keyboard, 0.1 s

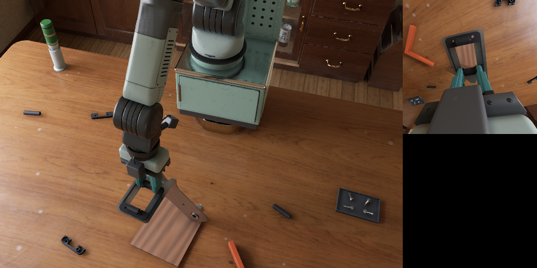R -114 796 525, 0 100 0, -89 0 45, 31. Camera 1002, 1 77 64, 100 -1 0

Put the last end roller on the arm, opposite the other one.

> f1 x8
